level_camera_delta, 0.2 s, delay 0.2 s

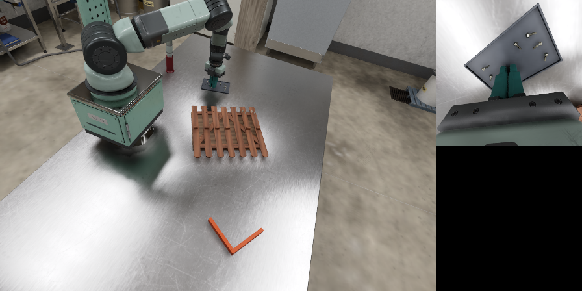R 65 757 1081, 0 100 0, 84 0 -54, 7. Camera 773, 9 75 65, 99 -12 0

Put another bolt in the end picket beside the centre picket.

R500494500500500500493
